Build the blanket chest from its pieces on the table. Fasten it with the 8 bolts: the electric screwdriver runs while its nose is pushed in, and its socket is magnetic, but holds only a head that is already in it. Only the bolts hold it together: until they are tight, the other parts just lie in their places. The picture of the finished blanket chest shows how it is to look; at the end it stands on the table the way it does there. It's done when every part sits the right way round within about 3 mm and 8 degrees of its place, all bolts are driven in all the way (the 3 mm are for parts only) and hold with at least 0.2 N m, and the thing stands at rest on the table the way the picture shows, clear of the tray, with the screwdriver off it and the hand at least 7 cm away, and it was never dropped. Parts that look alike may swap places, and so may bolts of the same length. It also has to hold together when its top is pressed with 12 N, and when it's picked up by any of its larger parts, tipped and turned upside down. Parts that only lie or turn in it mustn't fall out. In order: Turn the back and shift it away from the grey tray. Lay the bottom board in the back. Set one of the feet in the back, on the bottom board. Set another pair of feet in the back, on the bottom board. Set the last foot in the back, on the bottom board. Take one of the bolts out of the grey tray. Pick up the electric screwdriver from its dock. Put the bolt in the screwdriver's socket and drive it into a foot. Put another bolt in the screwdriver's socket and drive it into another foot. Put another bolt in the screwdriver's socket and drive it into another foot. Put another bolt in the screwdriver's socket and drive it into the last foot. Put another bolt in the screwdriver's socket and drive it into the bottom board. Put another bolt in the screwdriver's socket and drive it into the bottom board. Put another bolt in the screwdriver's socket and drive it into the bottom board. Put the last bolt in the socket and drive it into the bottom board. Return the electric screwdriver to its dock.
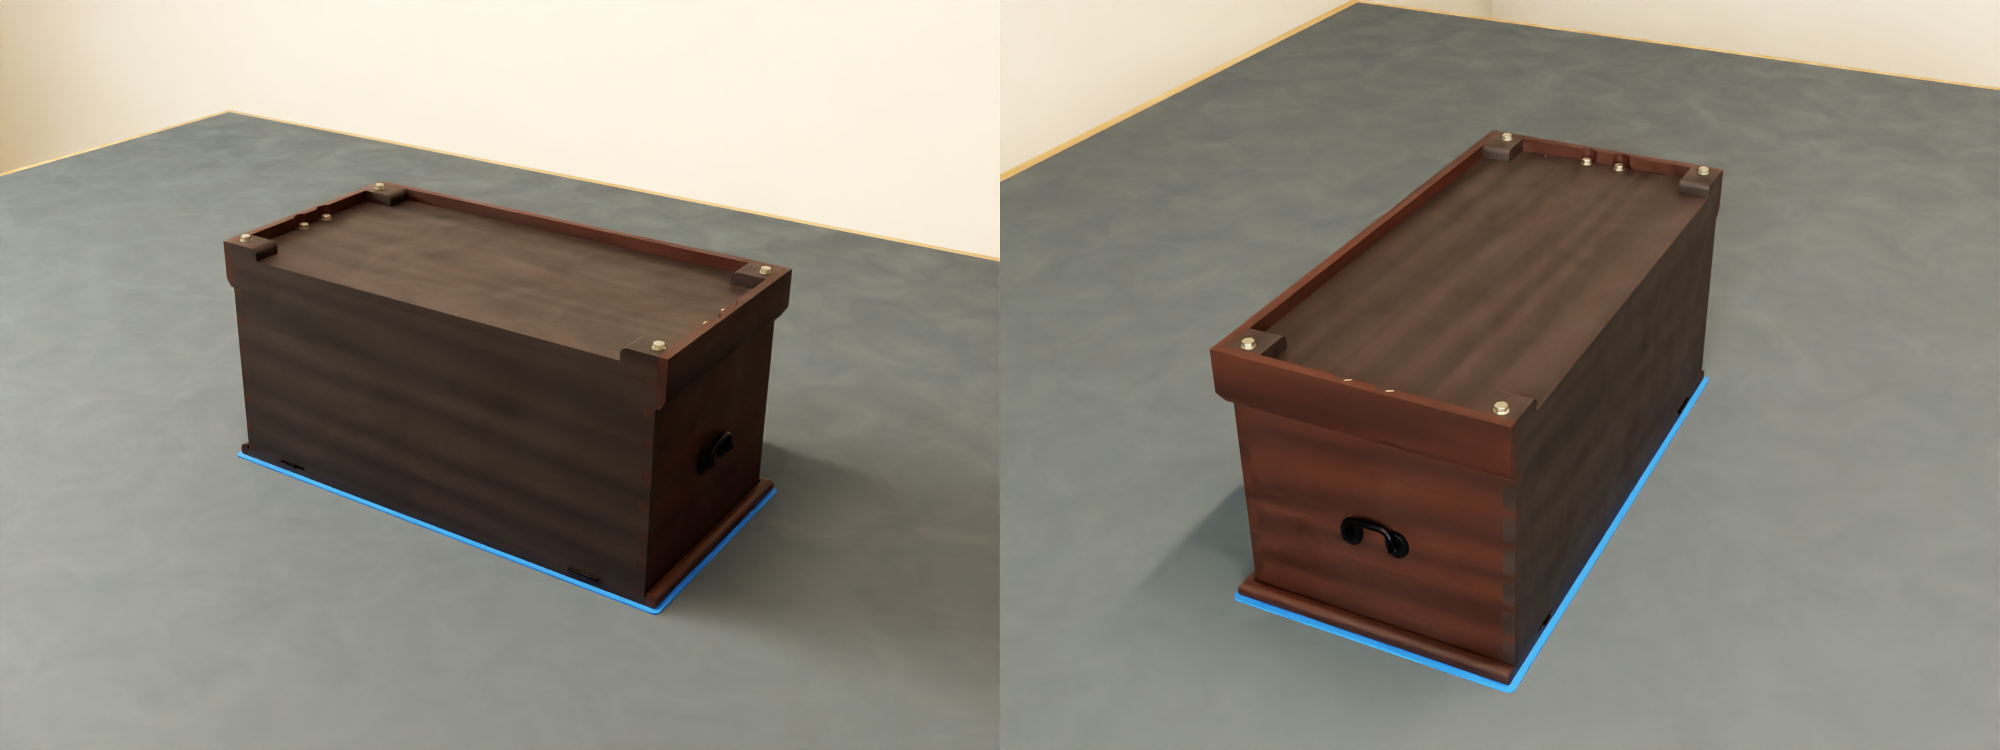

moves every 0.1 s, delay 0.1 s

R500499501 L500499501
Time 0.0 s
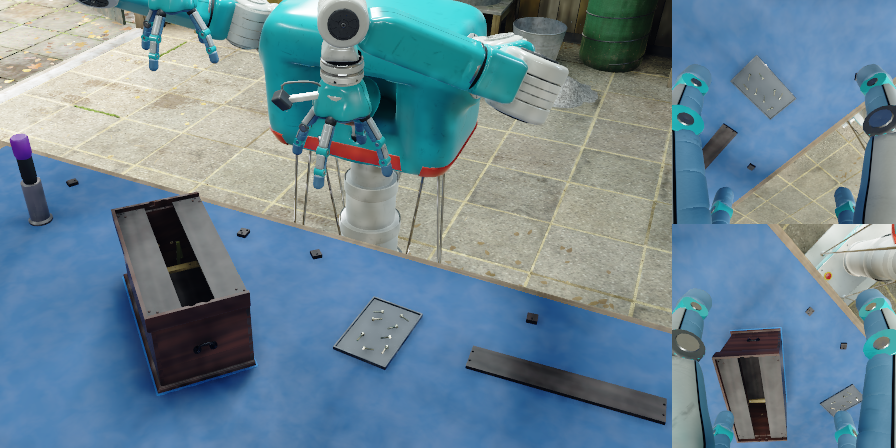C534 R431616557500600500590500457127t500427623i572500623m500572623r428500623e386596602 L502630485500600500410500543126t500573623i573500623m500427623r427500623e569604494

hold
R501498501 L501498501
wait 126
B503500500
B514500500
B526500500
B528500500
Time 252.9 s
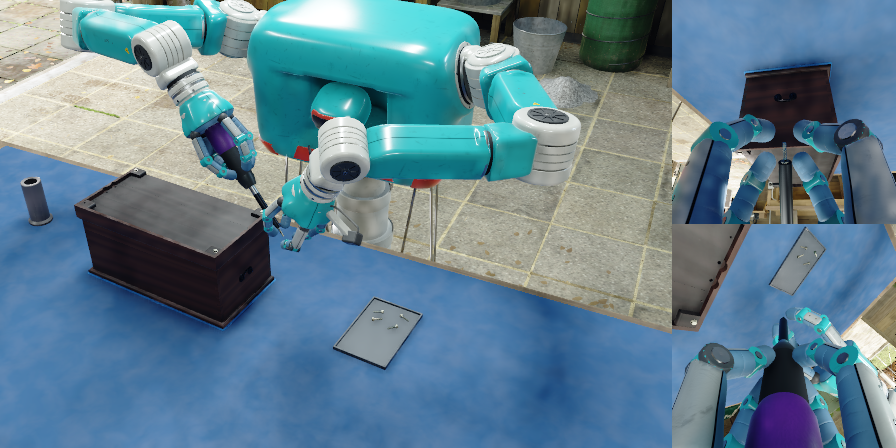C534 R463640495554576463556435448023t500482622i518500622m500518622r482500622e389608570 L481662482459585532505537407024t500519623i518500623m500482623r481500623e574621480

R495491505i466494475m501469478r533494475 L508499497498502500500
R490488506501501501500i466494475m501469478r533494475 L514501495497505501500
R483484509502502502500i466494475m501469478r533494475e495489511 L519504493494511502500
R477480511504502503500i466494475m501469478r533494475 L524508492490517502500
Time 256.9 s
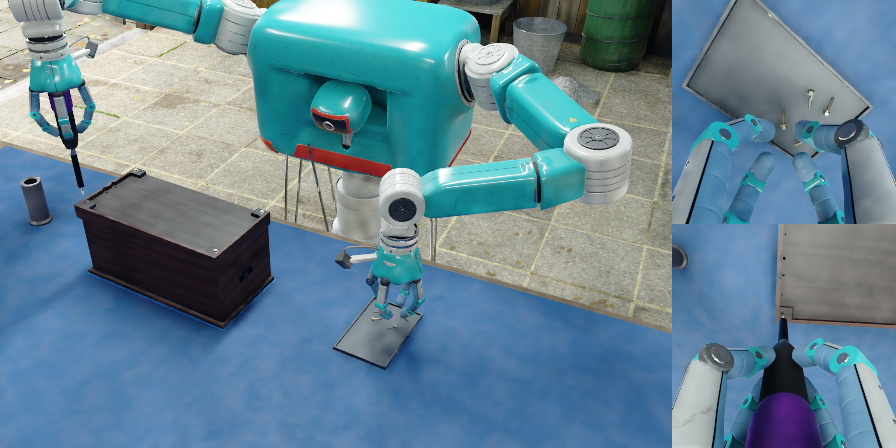C534 R389635519501600499533499405023t500482622i518500622m500518623r482500622e381597590 L525696479500600500418500557024t500519623i518500623m500482623r481500623e596630483

Ri466494475m501469478r533494475
Ri466494475m501469478r533494475
Ri466494475m501469478r533494475
Ri466494475m501469478r533494475
Ri466494475m501469478r533494475
Ri466494475r533494475
Ri466494475r533494475
Ri466494475r533494475
Ri466494475r533494475
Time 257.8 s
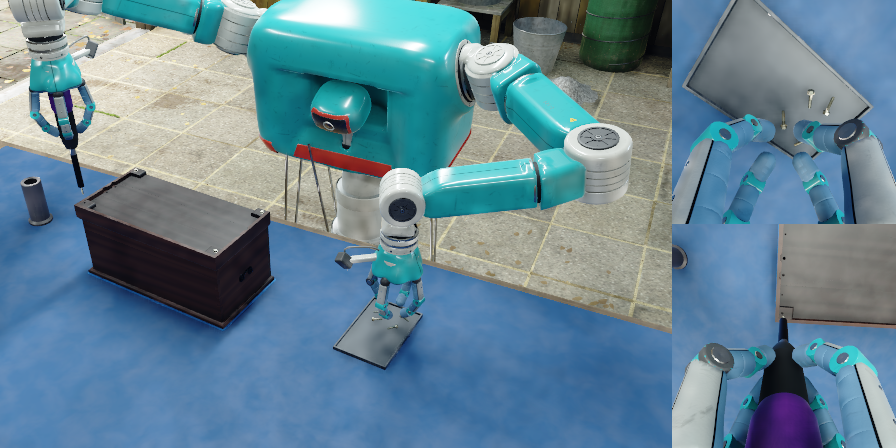C534 R389635519501600499533499405023t500482622i518500622m500518623r482500622e381597590 L525696479500600500418500557024t500519623i518500623m500482623r481500623e596630483

Ri466494475r533494475
Ri466494475r533494475
Ri466494475r533494475
Ri466494475r533494475
Ri466494475r533494475
Ri466494475r533494475
Ri466494475r533494475
Ri466494475r533494475
Ri466494475r533494475
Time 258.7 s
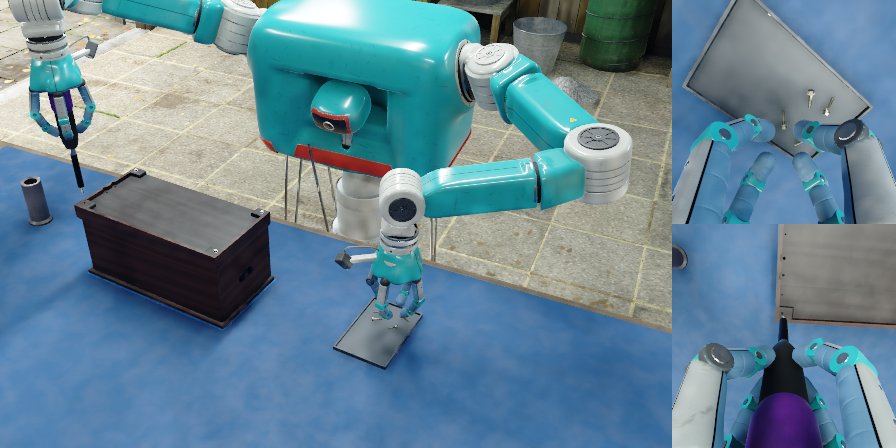C534 R389635519501600499533499405023t500482622i518500622m500518623r482500622e381597590 L525696479500600500418500557024t500519623i518500623m500482623r481500623e596630483

Ri466494475r533494475
Ri466494475r533494475
Ri466494475r533494475
Ri466494475r533494475
Ri466494475r533494475
Ri466494475r533494475
Ri466494475r533494475
Ri466494475r533494475
Ri466494475r533494475
Ri466494475r533494475
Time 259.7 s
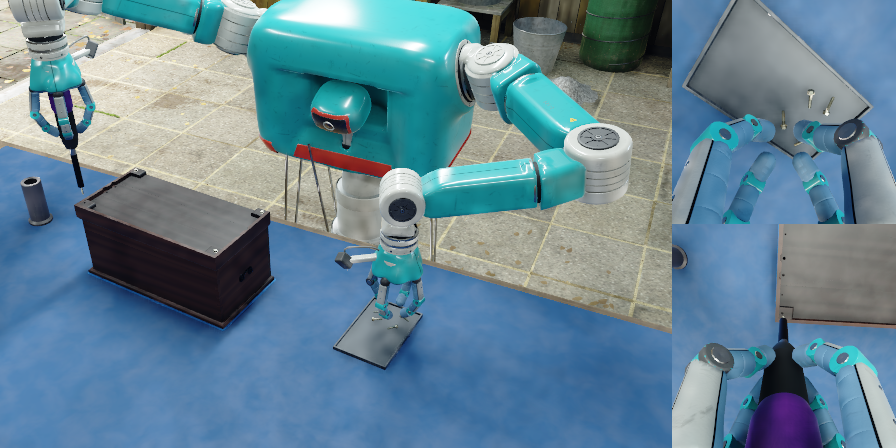C534 R389635519501600499533499405023t500482622i518500622m500518623r482500622e381597590 L525696479500600500418500557024t500519623i518500623m500482623r481500623e596630483

Ri466494475r533494475
Ri466494475r533494475
Ri466494475r533494475
Ri466494475r533494475
Ri466494475r533494475
Ri466494475r534494475
Ri466494475r534494475
Ri466494475r533494475
Ri466494475r533494475
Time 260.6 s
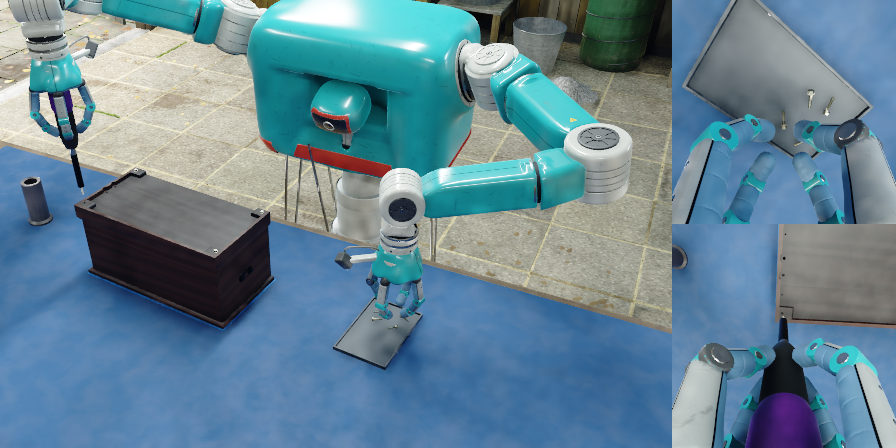C534 R389635519501600499533499405023t500482622i518500622m500518623r482500622e381597590 L525696479500600500418500557024t500519623i518500623m500482623r481500623e596630483

Ri466494475r533494475
Ri466494475r534494475
Ri466494475r534494475
Ri466494475r534494475
Ri466494475r533494475
Ri466494475r534494475
Ri466494475r534494475
R500501501i467494475r534494475 L498503501500499500500
R500507501t500524484i466494475r534494475 L495509500500498500500
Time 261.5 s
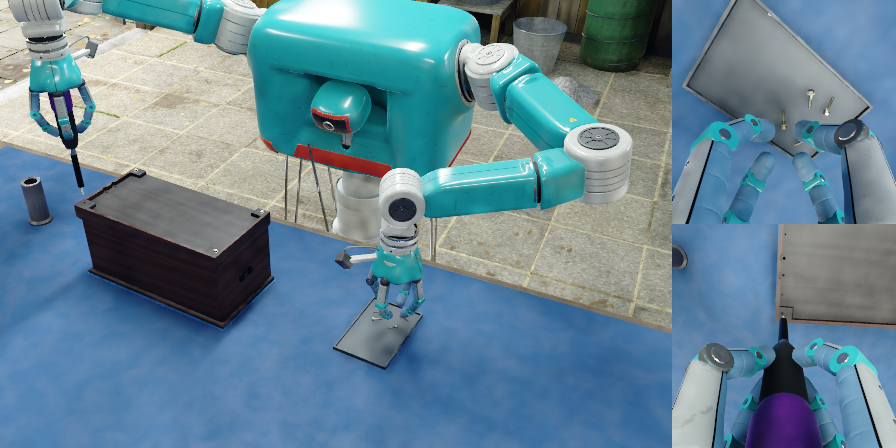C534 R389635519501600499533499405023t500482622i518500622m500518623r482500622e381597590 L525697479500600500418500557024t500519623i518500623m500482623r481500623e596630483

R500509501i466494475r534494475 L493515499500498500500
R500507501i466494475r534494475 L494518499
R500503502t500524485i467494475r534494475e500499502 L497515500499499500500e494506499
R501502502i467494475r534494475 L500510501
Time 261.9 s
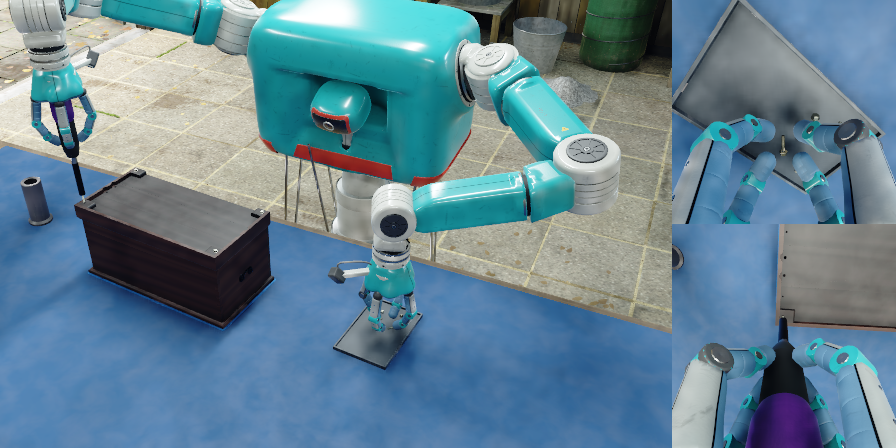C534 R389639519501600499533499405023t500482622i518500622m500518623r482500622e380598591 L522704479500600501417500555024t500519623i518500623m500482623r481500623e593634483

R501501501i466494475r534494475 L500504501
R500502501i467494475r534494475
Ri467494475r534494475 L500500500
Ri467494475r534494475
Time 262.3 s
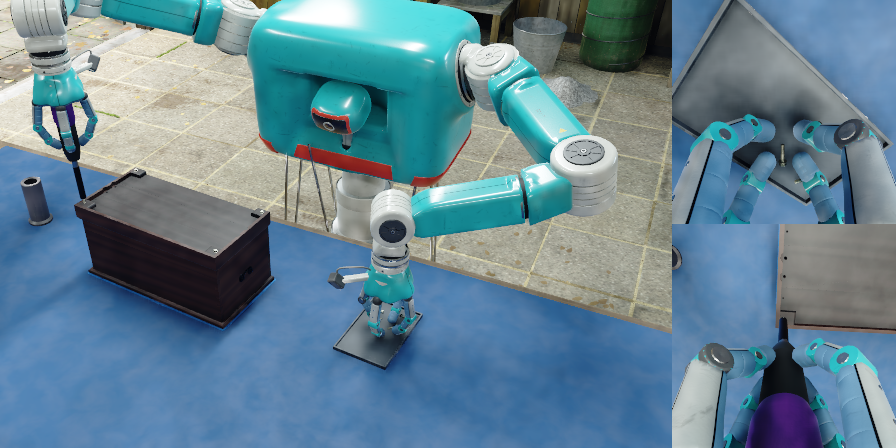C534 R389641519501600499533499405023t500482622i518500622m500518623r482500622e380598591 L522706479500600500416500555024t500519623i518500623m500482623r481500623e592635482

Ri467494475r534494475
Ri467494475r534494475
Ri467494475r534494475 Li501500500
Ri467494475r534494475
Ri467494475r534494475
R501498501i467494475r534494475 Lt500496500i496500500m500505500r505500500
R501500501i467494475r534494475
R500502501i467494475r534494475 Li495500500
R500502500i467494475r534494475 Lt500496500i495500500m500505500r505500500
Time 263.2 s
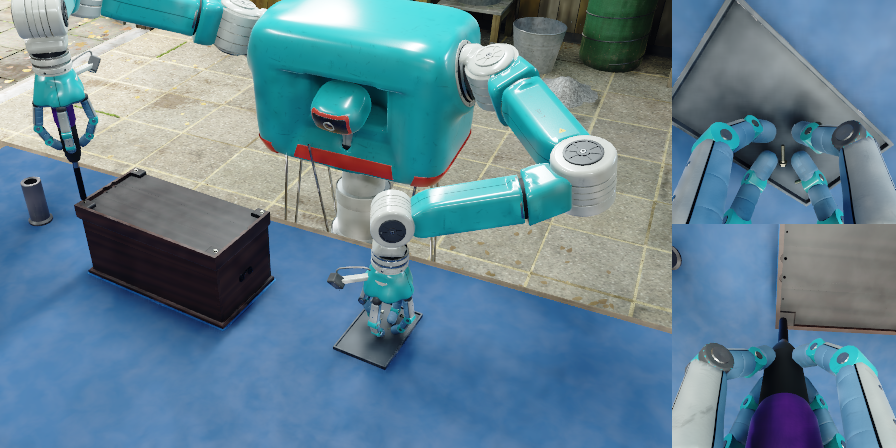C534 R389642519501600499533499405023t500482622i518500622m500518622r482500622e380599591 L522706479500600500416500555017t500516623i516500623m500485623r485500623e592635482

R500504500t500523486i467494476r534494475 Lt500496500i495500500m500505500r505500500
R500506500i467494476r534494475 Li495500500
R500507501i467494476r534494475 Lt500496500i495500500m500505500r505500500
R500507501i467494476r534494475 Lt500496500i495500500m500505500r505500500
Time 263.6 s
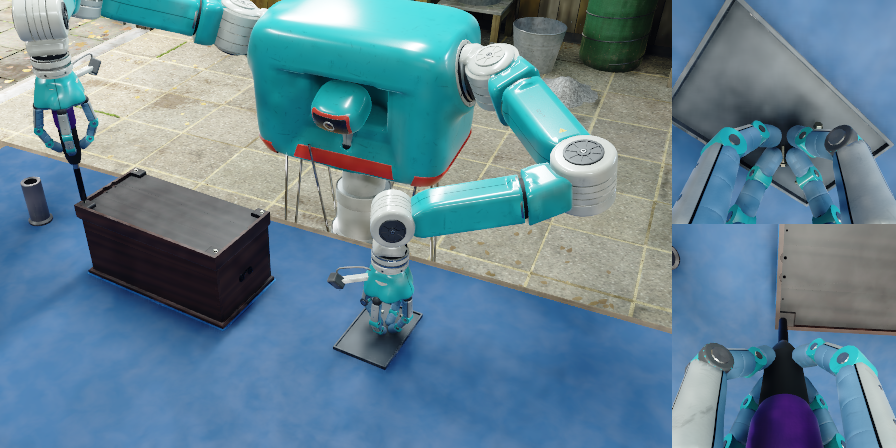C534 R389643519501600499533498405023t500482622i518500622m500518622r482500622e380599591 L522706479500600500416500555009t500512623i511500623m500489623r489500623e592635482

R500506501i467494476r534494475 Lt500496500i495500500m500505500
Ri467494476r534494475 Lt500496500i495500500m500505500r505500500
Ri467494476r534494475 Lt500495500i494500500m500505500r506500500
Ri467494476r534494475 Lt500495500
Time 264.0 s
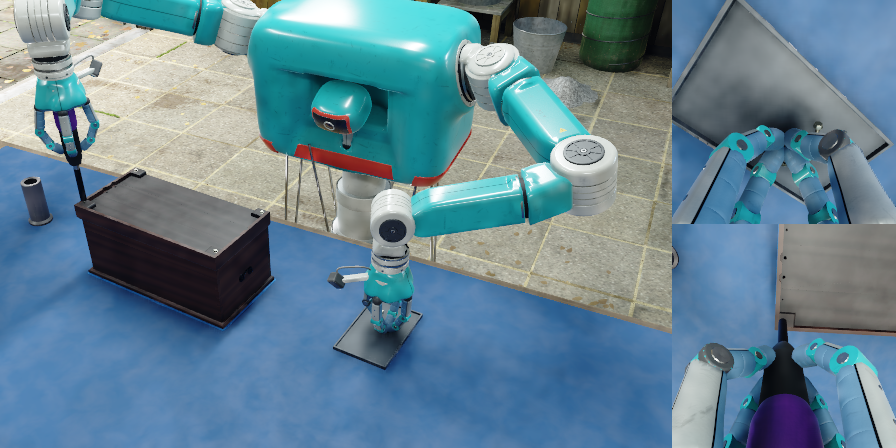C534 R389643519501600498533498405023t500482622i518500622m500518622r482500622e379599591 L522706479500600499416500555003t500509623i508500624m500493624r492500624e592635482

Ri467494476r534494475 L501500501501500500500t500497499i496500498m500504498r504500498
R499506501i467494476r534494475 Lt500492496i488500494m500512494r511500494
Ri467494476r534494475 L500499500t500487492i480500488m500519488r519500488
R500506501i467494476r534494475 L500496500t500482489i473500483m500526483r525500483
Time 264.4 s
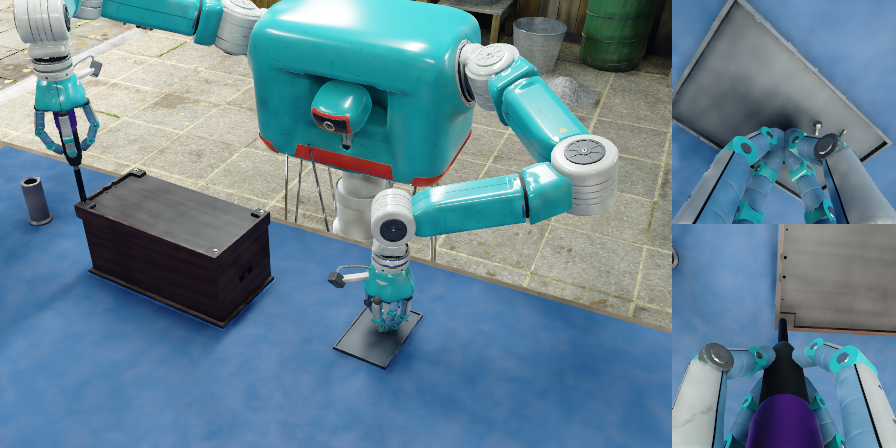C534 R389643519501600498533498406023t500482622i518500622m500518622r482500622e379599591 L522705479499600500416500555001t500508624i507500625m500494625r494500624e593635482

Ri467494476r534494475 L500491500m500526484
Ri467494476r534494475 L500483501
Ri467494476r534494475 L500477501i474500482m500526484
R499506501i467494476r534494475 L499477500
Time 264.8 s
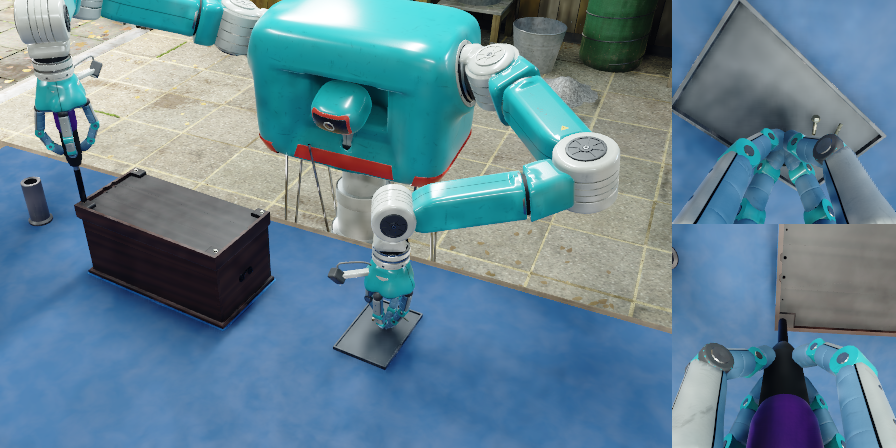C534 R389644519501600498533498405023t500482622i518500622m500518622r482500622e379599591 L522702479500600500416500555000t500506624i506500625m500496625r495500624e593633482

Ri467494476r534494475 L500481500
Ri467494476r534494475 L500489500
Ri467494476r534494475 L500495500
R500506501i467494476r534494475
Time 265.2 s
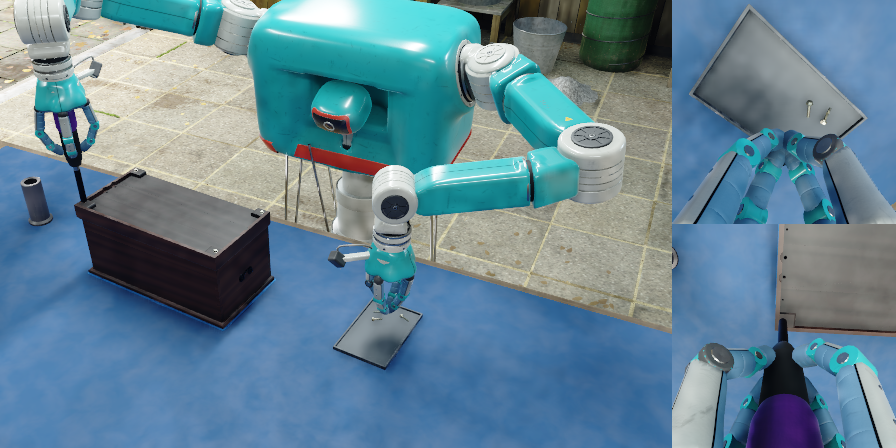C534 R389644519501600498533498406023t500482622i518500622m500518622r482500622e379600591 L522695479500600500416500555000t500506624i506500625m500496625r495500625e594629482

Ri467494476r534494475
Ri467494476r534494475
R499506501i467494476r534494475 L499498500
Ri467494476r534494475
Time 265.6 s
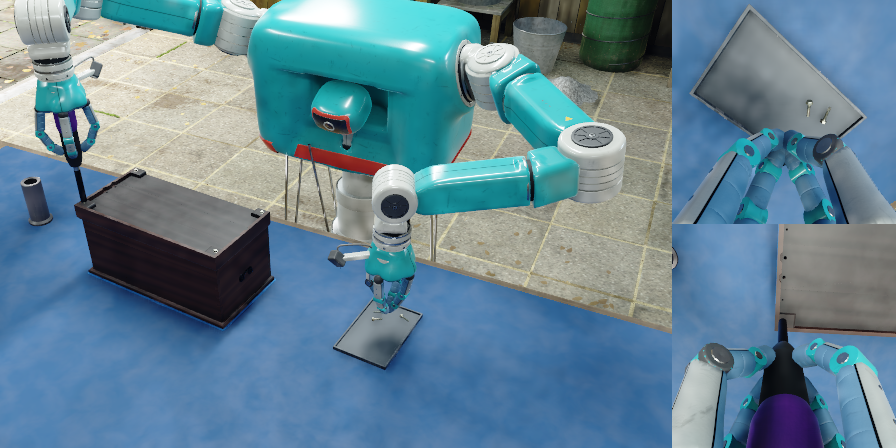C534 R389644519501600498533498405023t500482622i518500622m500518622r482500622e379600591 L522695479500600500416500555000t500506624i506500625m500496625r495500625e593629482

Ri467494476r534494475
R500506501i467494476r534494475
Ri467494476r534494475
Ri467494476r534494475
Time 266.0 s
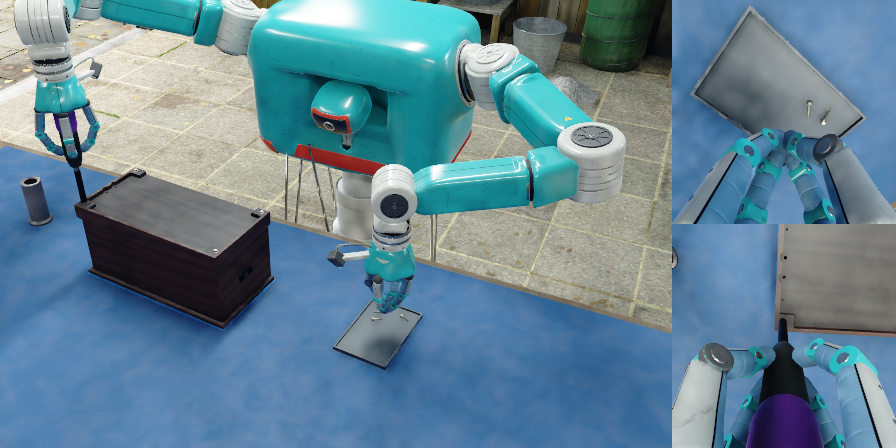C534 R389644519501600498533498405023t500482622i518500622m500518622r482500622e379600591 L522695479500600500416500555000t500506624i506500625m500496625r495500625e593629482

R499506501i467494476r534494475
Ri467494476r534494475
Ri467494476r534494475
Ri467494476r534494475
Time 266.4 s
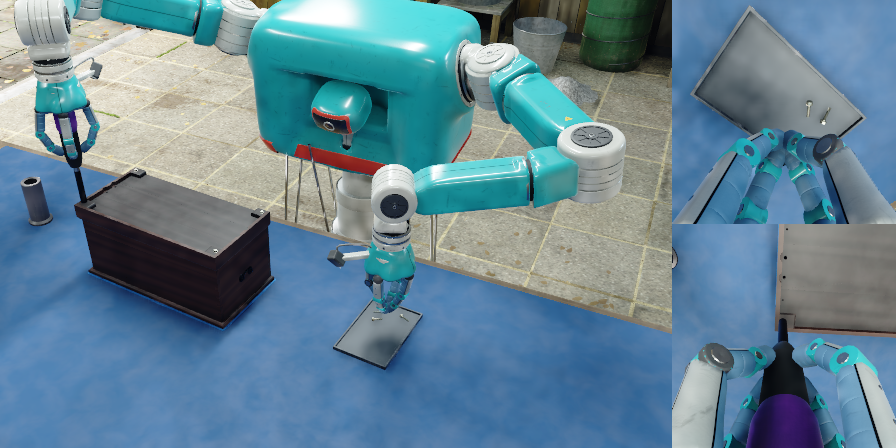C534 R389644519501600498533498406023t500482622i518500622m500518622r482500622e379600591 L522695479500600500416500555000t500506624i506500625m500496625r495500625e593629482

Ri467494476r534494475
Ri467494476r534494475
Ri467494477r534494475
Ri467494477r534494475
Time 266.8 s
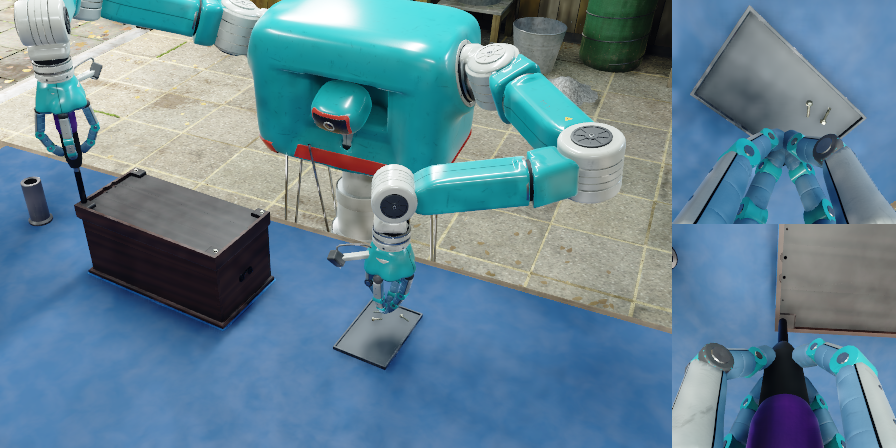C534 R389644519501600498533498406023t500482622i518500622m500518622r482500622e379600591 L522695479500600500416500555000t500506624i506500625m500496625r495500625e593629482

Ri467494477r534494475
Ri467494477r534494475
Ri467494477r534494475
Ri467494477r534494475
